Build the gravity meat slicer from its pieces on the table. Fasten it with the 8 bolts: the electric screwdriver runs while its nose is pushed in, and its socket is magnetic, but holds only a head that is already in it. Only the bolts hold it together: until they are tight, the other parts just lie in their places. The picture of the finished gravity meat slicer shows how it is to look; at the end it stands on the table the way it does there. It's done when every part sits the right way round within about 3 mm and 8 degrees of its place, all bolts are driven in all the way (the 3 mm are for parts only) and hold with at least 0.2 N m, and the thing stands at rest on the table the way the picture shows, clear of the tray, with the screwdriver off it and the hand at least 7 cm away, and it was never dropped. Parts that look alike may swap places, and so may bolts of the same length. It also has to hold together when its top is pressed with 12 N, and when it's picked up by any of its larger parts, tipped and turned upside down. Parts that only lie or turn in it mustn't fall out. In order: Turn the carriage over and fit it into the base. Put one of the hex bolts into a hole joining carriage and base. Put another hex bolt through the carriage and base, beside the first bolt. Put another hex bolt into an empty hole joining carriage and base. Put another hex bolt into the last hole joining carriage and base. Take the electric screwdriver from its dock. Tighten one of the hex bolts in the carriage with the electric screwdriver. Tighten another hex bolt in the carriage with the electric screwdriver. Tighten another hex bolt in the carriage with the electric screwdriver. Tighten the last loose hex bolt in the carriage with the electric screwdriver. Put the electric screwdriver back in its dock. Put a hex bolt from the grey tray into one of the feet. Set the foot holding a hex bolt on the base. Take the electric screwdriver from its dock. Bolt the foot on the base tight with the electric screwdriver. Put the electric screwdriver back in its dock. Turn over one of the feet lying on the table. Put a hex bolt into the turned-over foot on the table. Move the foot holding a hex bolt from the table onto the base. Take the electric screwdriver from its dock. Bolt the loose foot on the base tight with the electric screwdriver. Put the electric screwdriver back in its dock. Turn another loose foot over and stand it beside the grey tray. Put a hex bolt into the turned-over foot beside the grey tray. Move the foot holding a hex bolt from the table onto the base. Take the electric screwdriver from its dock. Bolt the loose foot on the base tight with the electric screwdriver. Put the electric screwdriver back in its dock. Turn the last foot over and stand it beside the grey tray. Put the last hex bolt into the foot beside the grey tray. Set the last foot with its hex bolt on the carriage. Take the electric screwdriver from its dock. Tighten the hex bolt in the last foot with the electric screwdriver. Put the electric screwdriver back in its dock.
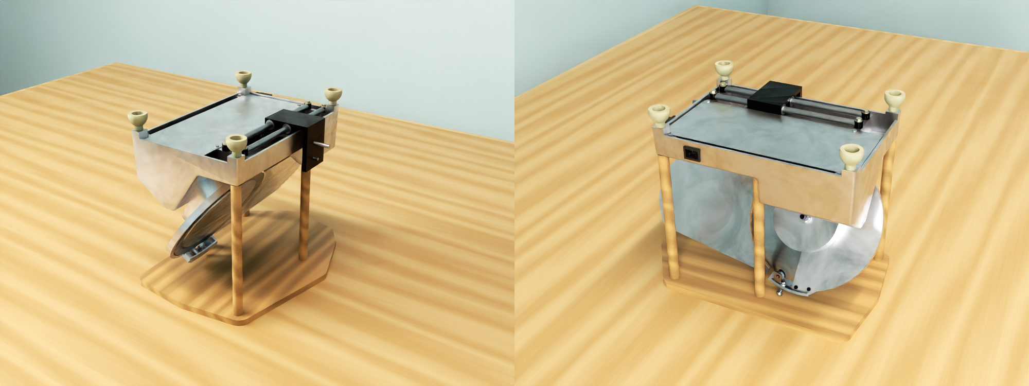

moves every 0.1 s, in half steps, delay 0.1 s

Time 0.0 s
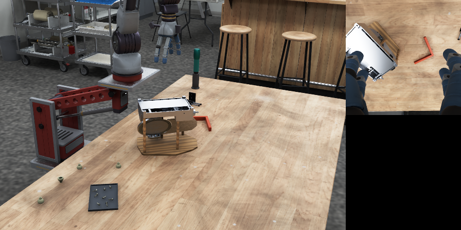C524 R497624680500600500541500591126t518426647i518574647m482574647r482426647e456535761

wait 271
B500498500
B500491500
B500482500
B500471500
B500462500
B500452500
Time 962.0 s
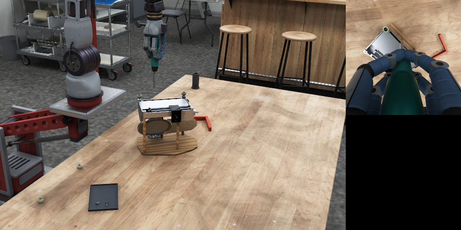C524 R489619662502600501549498587000t521495644i518507646m482504645r482493646e406530699

R590498557500514500500
R585498563502514500500
R581498567502512500500
R577496572500512498500
R574496574500512498500
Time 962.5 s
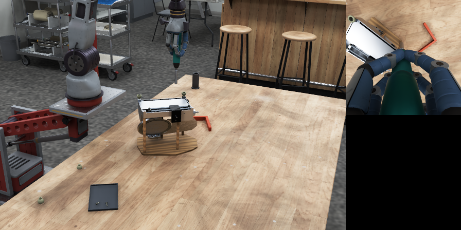C524 R510619677502600500559499581000t521495644i518507646m482504645r482493645e422532697

R570494580500512498500
R566494581502512500500
R561496587502514500500
R559500587502514500500
R555500593500512500500
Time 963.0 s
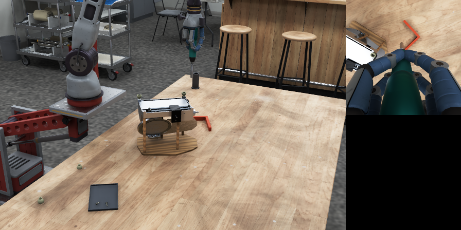C524 R527618698502600500568499574000t521495644i518507646m482504645r482493645e435536701

R551500596500512500500
R544498600500512500500
R540496597502512498500
R534496599502512498500
R530496599502512500500
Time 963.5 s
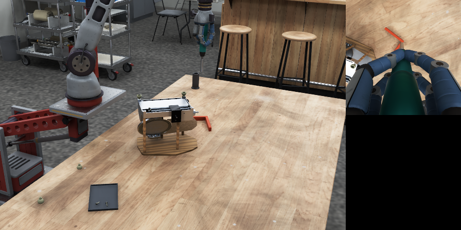C524 R539618723502600500575499566000t521495644i518507646m482504644r482493645e447541709

R528498603500512500500
R524500604500514500500
R520500606500514500500
R516500604502512500500
R512502603502512500500
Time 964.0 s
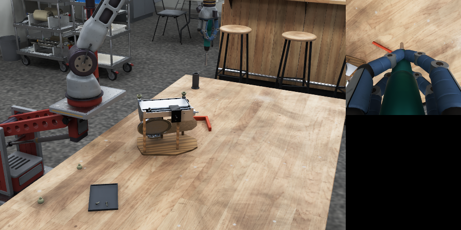C524 R545618749501600499582500557000t521495644i518507646m482504644r482493645e456547721

R508506603502512500500
R506514601500512500500
R504522599500512500500
R500532596500512500500
R495538592502512500500
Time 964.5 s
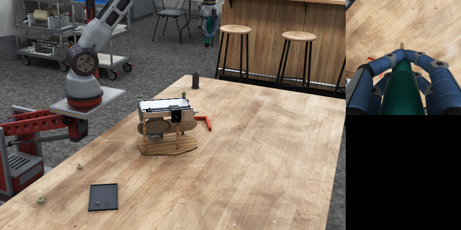C524 R547622775501600499588500548000t521495644i518507646m482504644r482493645e462556734

R491542592502514500500
R489546593502514500500
R486550595500512500500
R485550591500512500500
R483550589500512500500
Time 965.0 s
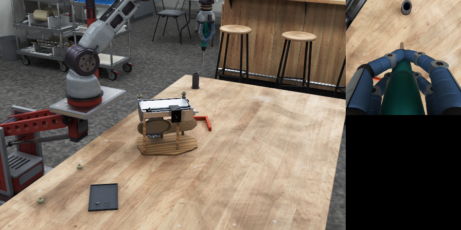C524 R544634798500600499593500537000t521495644i518507646m482504644r482493645e466566747

R481548585502512500500
R482542577502510500500
R485532563502508500500
R488522545500506500500
R492514529500504500500
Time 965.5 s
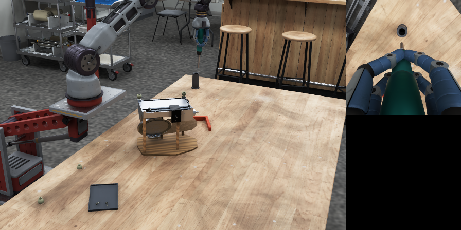C524 R540645817500600500596500529000t521495644i518507646m482504644r482493645e467575758

R495506516
hold
hold
hold
hold
hold
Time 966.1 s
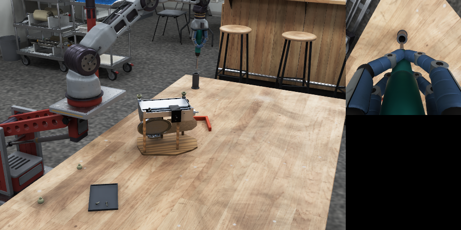C524 R539646820500600500596500528000t521495644i518507646m482504644r482493645e467576759

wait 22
R500502502
R498508504
R495518508500500498500
R493528509
R495536508500500496500
R498542506
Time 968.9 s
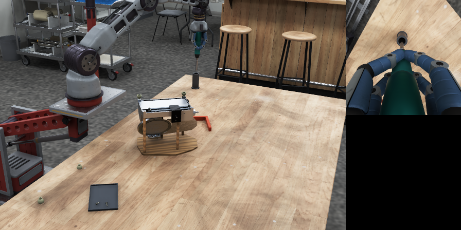C524 R538651822501600500596499528000t521495644i518507646m482504644r482493645e467577760

R498548502
R498554502
R500554500
R500552500
R500550498
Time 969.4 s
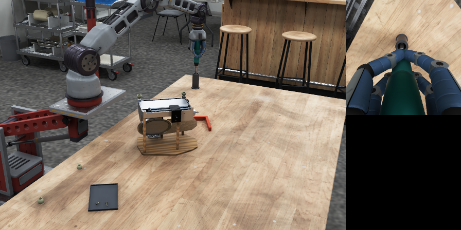C524 R538664823502600500596498528000t521495644i518507646m482504644r482493645e468580761

R500546500
R500536500
R500524500
R500512500
R500508500
